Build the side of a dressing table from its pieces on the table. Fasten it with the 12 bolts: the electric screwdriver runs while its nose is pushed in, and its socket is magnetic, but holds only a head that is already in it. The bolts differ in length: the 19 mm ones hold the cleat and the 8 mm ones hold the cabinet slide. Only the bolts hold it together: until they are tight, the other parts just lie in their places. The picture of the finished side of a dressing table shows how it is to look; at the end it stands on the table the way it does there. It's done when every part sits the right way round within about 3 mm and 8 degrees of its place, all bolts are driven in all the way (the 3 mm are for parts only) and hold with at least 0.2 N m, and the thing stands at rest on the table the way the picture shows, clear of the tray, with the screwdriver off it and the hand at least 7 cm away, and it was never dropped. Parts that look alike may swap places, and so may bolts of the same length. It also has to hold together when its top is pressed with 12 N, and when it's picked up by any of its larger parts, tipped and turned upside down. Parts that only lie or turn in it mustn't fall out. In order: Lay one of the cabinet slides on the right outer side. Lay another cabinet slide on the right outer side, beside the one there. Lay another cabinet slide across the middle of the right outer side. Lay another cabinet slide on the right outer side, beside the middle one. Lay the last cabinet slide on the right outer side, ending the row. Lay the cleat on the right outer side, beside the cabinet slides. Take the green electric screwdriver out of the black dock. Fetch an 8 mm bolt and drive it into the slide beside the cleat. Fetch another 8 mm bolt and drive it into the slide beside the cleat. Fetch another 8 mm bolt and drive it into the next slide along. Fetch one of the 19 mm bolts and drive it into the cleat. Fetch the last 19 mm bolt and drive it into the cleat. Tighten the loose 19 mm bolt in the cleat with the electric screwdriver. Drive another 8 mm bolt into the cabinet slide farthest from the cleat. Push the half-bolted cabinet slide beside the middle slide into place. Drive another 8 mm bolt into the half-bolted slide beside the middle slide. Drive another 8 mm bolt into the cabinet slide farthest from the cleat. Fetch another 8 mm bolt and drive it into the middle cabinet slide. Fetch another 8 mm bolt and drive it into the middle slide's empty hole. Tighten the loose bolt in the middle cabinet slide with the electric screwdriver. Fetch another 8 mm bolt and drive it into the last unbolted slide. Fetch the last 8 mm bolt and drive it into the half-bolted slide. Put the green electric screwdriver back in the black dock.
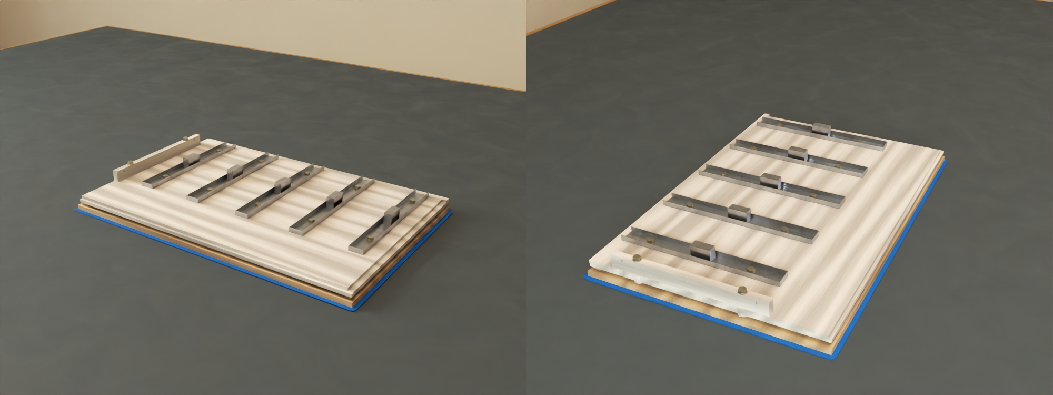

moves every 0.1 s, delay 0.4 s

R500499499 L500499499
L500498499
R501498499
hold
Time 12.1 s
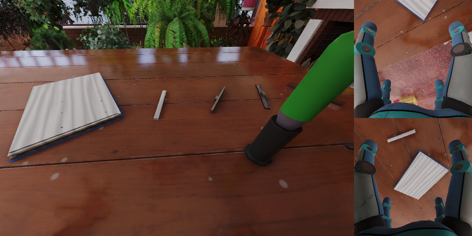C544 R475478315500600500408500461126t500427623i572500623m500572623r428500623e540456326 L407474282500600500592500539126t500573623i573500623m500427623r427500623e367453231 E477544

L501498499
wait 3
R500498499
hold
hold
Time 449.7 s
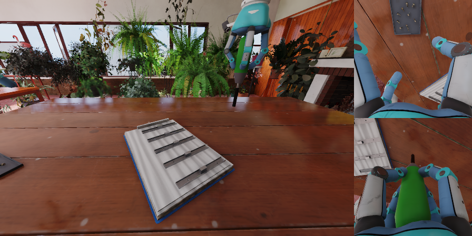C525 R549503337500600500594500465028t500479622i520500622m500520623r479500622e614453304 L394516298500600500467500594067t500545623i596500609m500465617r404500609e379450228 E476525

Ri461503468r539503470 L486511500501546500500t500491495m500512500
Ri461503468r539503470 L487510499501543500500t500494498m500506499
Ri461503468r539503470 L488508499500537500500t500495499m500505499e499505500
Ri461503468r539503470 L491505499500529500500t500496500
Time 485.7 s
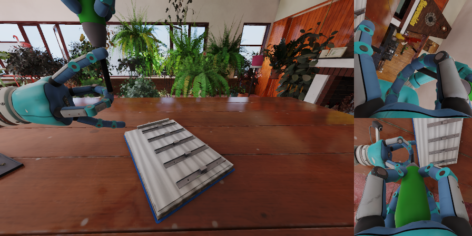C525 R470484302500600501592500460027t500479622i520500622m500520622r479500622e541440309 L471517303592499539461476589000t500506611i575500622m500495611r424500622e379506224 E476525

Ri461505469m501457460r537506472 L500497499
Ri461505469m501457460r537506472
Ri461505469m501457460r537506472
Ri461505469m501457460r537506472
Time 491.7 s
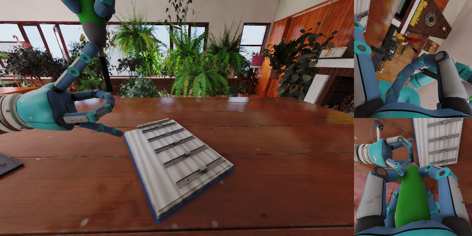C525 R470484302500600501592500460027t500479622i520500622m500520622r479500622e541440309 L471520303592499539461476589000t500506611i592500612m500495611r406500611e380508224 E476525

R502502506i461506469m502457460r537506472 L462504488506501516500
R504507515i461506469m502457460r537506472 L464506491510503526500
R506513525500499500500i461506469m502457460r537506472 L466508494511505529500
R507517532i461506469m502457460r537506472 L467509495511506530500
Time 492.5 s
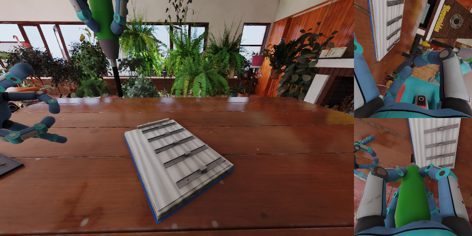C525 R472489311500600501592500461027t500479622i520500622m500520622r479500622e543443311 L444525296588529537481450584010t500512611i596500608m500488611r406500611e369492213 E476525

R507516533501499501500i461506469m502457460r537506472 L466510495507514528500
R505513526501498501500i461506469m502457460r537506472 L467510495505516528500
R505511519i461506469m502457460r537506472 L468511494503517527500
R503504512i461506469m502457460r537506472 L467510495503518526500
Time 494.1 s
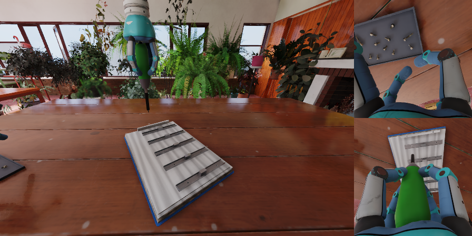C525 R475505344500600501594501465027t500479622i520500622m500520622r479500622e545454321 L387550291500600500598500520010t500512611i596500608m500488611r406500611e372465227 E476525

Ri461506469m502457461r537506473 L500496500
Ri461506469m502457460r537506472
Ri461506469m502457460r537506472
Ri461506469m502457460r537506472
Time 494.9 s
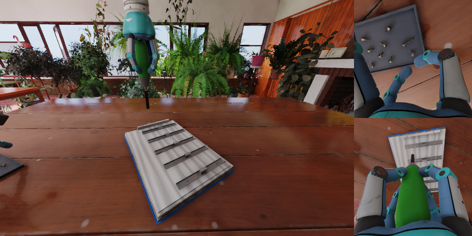C525 R478506340500600501593501464027t500479622i520500622m500520622r479500622e547457317 L389558288500600500598500518010t500512611i596500608m500488611r406500611e374470226 E476525

Ri461506469m502457460r537506472
Ri461506469m502457461r537506473
R501498499i461506469m502457461r537506473
R501504499i461506469m502457460r537506472
R501511499i461506469m502457460r537506472
R500518499i461506469m502457460r537506472
R500522499i461506469m502457461r537506473
R500523498i461506469m502457461r537506473
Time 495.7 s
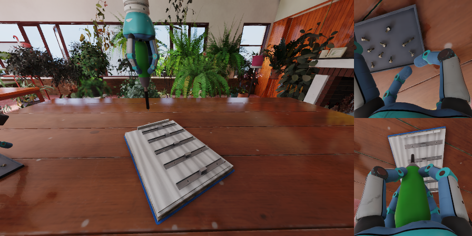C525 R478507340500600501593501464027t500479622i520500622m500520622r479500622e547457317 L389558288500600500598500518010t500512611i596500608m500488611r406500611e374470226 E476525

R500521498i461506469m502457460r537506472
R500516499i461506469m502457460r537506472
R501511499i461506469m502457460r537506472
R501505499i461506469m502457461r537506473
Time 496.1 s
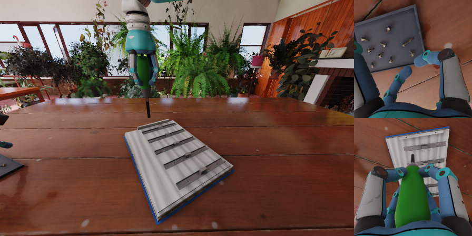C525 R478516340500600501593500464027t500479622i520500622m500520622r479500622e547461318 L389558288500600500598500518010t500512611i596500608m500488611r406500611e374470226 E476525

Ri461506469m502457461r537506473
Ri461506469m502457460r537506472
Ri461506469m502457460r537506472
Ri461506469m502457461r537506473
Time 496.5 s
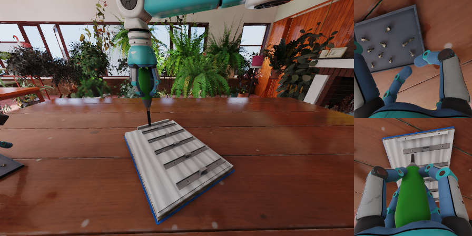C525 R478524340500600501593500464027t500479622i520500622m500520622r479500622e547465319 L389558288500600500598500518010t500512611i596500608m500488611r406500611e374470226 E476525

Ri461506469m502457461r537506473
Ri461506469m502457461r537506473
Ri461506469m502457460r537506472
Ri461506469m502457460r537506472
Ri461506469m502457461r537506473
Ri461506469m502457461r537506473
Ri461506469m502457461r537506473
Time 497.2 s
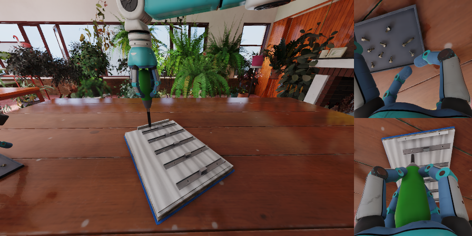C525 R478524340500600501593501464027t500479622i520500622m500520622r479500622e547466319 L389558288500600500598500518010t500512611i596500608m500488611r406500611e374470226 E476525

Ri461506469m502457460r537506472
Ri461506469m502457460r537506472
Ri461506469m502457461r537506473
Ri461506469m502457461r537506473
Ri461506469m502457461r537506473
Ri461506469m502457460r537506472
Ri461506469m502457460r537506472
Ri461506469m502457461r537506473
Ri461506469m502457461r537506473
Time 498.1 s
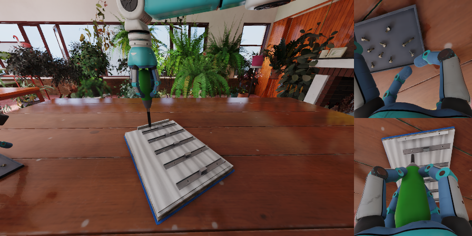C525 R478524340500600501593501464027t500479622i520500622m500520622r479500622e547465319 L389558288500600500598500518010t500512611i596500608m500488611r406500611e374470226 E476525

Ri461506469m502457461r537506473
Ri461506469m502457460r537506472
Ri461506469m502457460r537506472
Ri461506469m502457461r537506473
Ri461506469m502457461r537506473
Ri461506469m502457461r537507473
Ri461506469m502457461r537507473
Ri461506469m502457461r537507473
Ri461506469m502457461r537507473
Ri461506469m502457461r537507473
Ri461506469m502457461r537507473
Ri461506469m502457461r537507473
Ri461506469m502457461r537507473
Ri461506469m502457461r537507473
Ri461506469m502457461r537507473
Ri461506469m502457461r537507473
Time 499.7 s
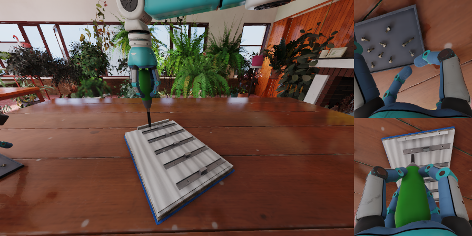C525 R478524340500600501593501464027t500479622i520500622m500520622r479500622e547465319 L389558288500600500598500518010t500512611i596500608m500488611r406500611e374470226 E476525

Ri461506469m502457461r537507473
Ri461506469m502457461r537507473
Ri461506469m502457461r537507473
Ri461506469m502457461r537507473
Ri461506469m502457461r537507473
Ri461506469m502457461r537507473
Ri461506469m502457461r537507473
Ri461506469m502457461r537507473
Ri461506469m502457461r537507473
Ri461506469m502457461r537507473
Ri461506469m502457461r537507473
Ri461506469m502457461r537507473
Ri461506469m502457461r537507473
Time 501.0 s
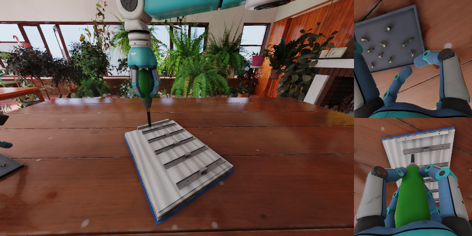C525 R478524340500600501593501464027t500479622i520500622m500520622r479500622e547465319 L389558288500600500598500518010t500512611i596500608m500488611r406500611e374470226 E476525

Ri461506469m502457461r537507473
Ri461506469m502457461r537507473
Ri461506469m502457461r537507473
Ri461506469m502457461r537507473
Ri461506469m502457461r537507473
Ri461506469m502457461r537507473
Ri461506469m502457461r537507473
Ri461506469m502457461r537507473
Ri461506469m502457461r537507473
Ri461506469m502457461r537507473
Ri461506469m502457461r537507473
Ri461506469m502457461r537507473
Ri461506469m502457461r537507473
Ri461506469m502457461r537507473
Ri461506469m502457461r537507473
Ri461506469m502457461r537507473
Ri461506469m502457461r537507473
Ri461506470m502457461r537507473
Ri461506470m502457461r537507473
Ri461506469m502457461r537507473
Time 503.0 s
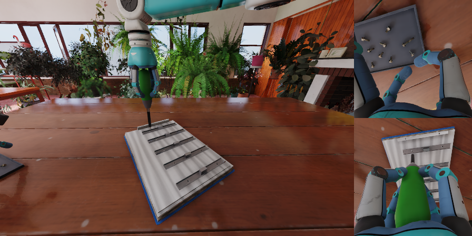C525 R478524340500600501593501464027t500479622i520500622m500520622r479500622e547465319 L389558288500600500598500518010t500512611i596500608m500488611r406500611e374470226 E476525

Ri461506469m502457461r537507473
Ri461506469m502457461r537507473
Ri461506470m502457461r537507473
Ri461506470m502457461r537507473
Ri461506469m502457461r537507473
Ri461506469m502457461r537507473
Ri461506469m502457461r537507473
Ri461506470m502457461r537507473
Ri461506470m502457461r537507473
Ri461506469m502457461r537507473
Ri461506469m502457461r537507473
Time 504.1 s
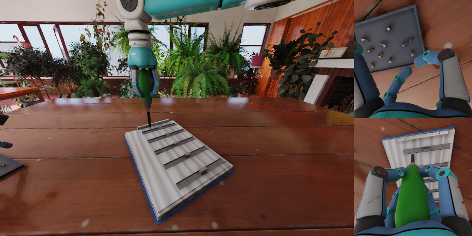C525 R478524340500600501593501464027t500479622i520500622m500520622r479500622e547465319 L389558288500600500598500518010t500512611i596500608m500488611r406500611e374470226 E476525

Ri461506470m502457461r537507473
Ri461506470m502457461r537507473
Ri461506469m502457461r537507473
Ri461506469m502457461r537507473
Ri461506470m502457461r537507473
R500498499i461506470m502457461r537507473 L500500500
R498502501i461506469m502457461r537507473 L500505501500498500500
R497506503i461506469m502457461r537507473 L500510503500497500500
R498506502i461506470m502457461r537507473 L500511503500497500500
R500503501i461506470m502457461r537507473 L499510502500497500500
R500500499i461506469m502457461r537507473 L500508500
R500499499i461506469m502457461r537507473 L500507500
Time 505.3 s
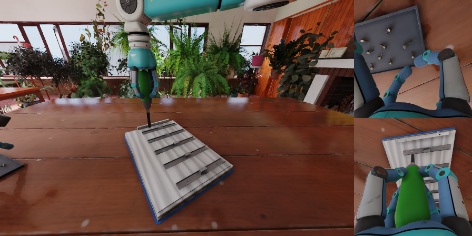C525 R477525340500600501593501464027t500479622i520500622m500520622r479500622e547466319 L388560289500600500598500520010t500512611i596500608m500488611r406500611e374471227 E476525

Ri461506469m502457461r537507473
Ri461506470m502457461r537507473
Ri461506470m502457461r537507473
Ri461506469m502457461r537507473
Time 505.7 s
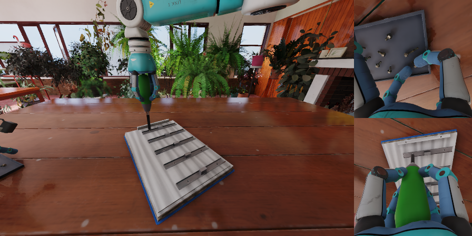C525 R477528341500600501593501464027t500479622i520500622m500520622r479500622e546468318 L388565290500600500597500523010t500512611i596500608m500488611r406500611e375474228 E476525

Ri461506469m502457461r537507473 Lt500501501
Ri461506469m502457461r537507473
Ri461506469m502457461r537507473
Ri461506469m502457461r537507473
Ri461506469m502457461r537507473
Ri461506469m502457461r537507473
Ri461506469m502457461r537507473
R500499499i461506469m502457461r537507473
R500501499i461506469m502457461r537507473
R501501498i461506470m502457461r537507473 Lt500501501
Ri461506470m502457461r537507473
R500498499i461506469m502457461r537507473
Ri461506469m502457461r537507473 Lt500502501
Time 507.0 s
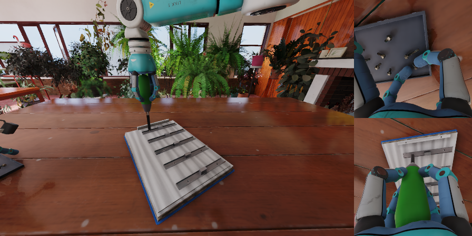C525 R477528341500600501593501464027t500479622i520500622m500520622r479500622e546468318 L388565290500600500597500523010t500512611i596500608m500488611r406500611e375475229 E476525

Ri461506469m502457461r537507473
Ri461506469m502457461r537507473
Ri461506469m502457461r537507473
Ri461506469m502457461r537507473
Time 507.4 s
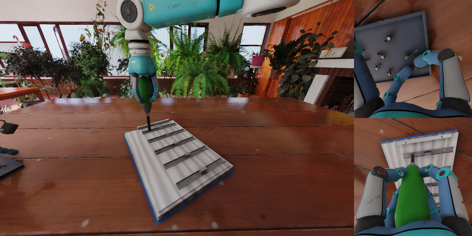C525 R477529341500600501593501464027t500479622i520500622m500520622r479500622e546468318 L388565290500600500597500523010t500512611i596500608m500488611r406500611e375475229 E476525

Ri461506469m502457461r537507473
Ri461506469m502457461r537507473
Ri461506469m502457461r537507473
R501497499i461506469m502457461r537507473
Ri461506469m502457461r537507473
R501498500i461506469m502457461r537507473 Lt500501502
Ri461506469m502457461r537507472
Ri461506470m502457461r537507473
Ri461506469m502457461r537507473
Ri461506469m502457461r537507473
Ri461506469m502457461r537507472
Ri461506469m502457461r537507472
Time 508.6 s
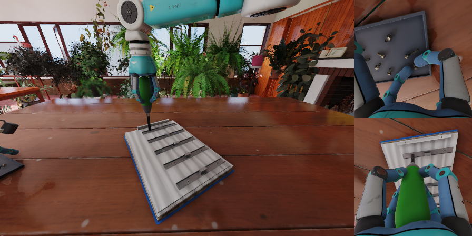C525 R477529341500600501593501464027t500479622i520500622m500520622r479500622e546468318 L388565290500600500597500523010t500512611i596500608m500488611r406500611e375475229 E476525

Ri461506469m502457461r537507472
Ri461507469m502457461r537507472
R500498499i461507469m502457461r537507472
R500500499i461507469m502457461r537507472
R501502499i461507469m502457461r537507472 L500500499t500502501
R501504499i461507470m502458462r537507473
Ri461507470m502458462r537507473
Ri461507470m502458462r537507473
Ri461507470m502458462r537507473 Lt500501501
Ri461507470m502458462r537507473
